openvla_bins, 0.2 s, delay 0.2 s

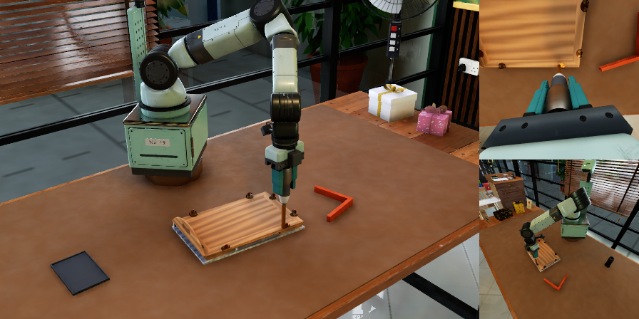R 118 71 1461, 2 89 46, 76 -31 57, 37. Camera 875, -2 -89 -45

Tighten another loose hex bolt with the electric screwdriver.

128 128 128 128 128 128 75
